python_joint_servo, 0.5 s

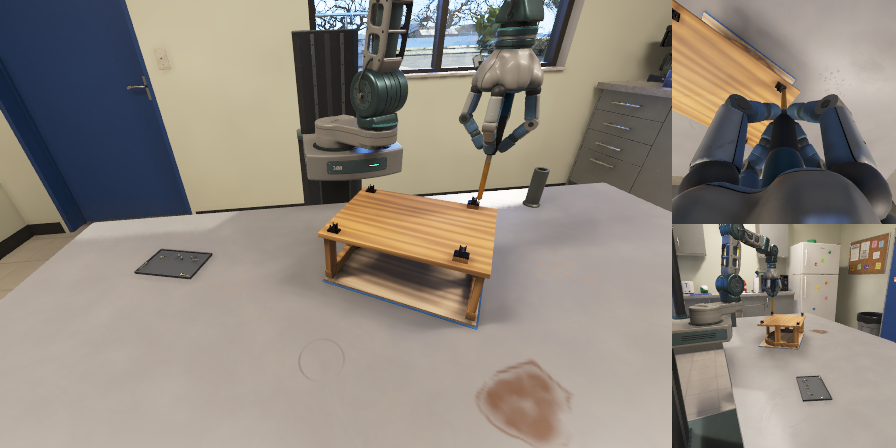R joints -35 7 2 109 1 70 -18, 484 248 276, 0 0 -100, 70 72 0, 19, tips 0 -19 155, 19 0 155, 0 19 155, -19 0 155. Torso joints 589. Base. Camera 1024 -125 448, -86 10 -51, 14 99 -4
arm.servo_j([-0.608, 0.114, 0.028, 1.894, 0.010, 1.218, -0.320])
arm.gripper.move(0.019)
arm.move_thumb(0.000, -0.019, 0.155)
arm.move_index(0.019, 0.000, 0.155)
arm.move_middle(0.000, 0.019, 0.155)
arm.move_ring(-0.019, 0.000, 0.155)
torso.move(0.589)
base.move(0.000, 0.000, 0.000)

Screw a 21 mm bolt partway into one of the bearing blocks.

arm.servo_j([-0.606, 0.115, 0.026, 1.902, 0.009, 1.212, -0.321])
arm.gripper.move(0.004)
arm.move_thumb(0.000, 0.002, 0.143)
arm.move_index(-0.013, 0.000, 0.133)
arm.move_middle(0.000, -0.014, 0.132)
arm.move_ring(0.014, 0.000, 0.132)
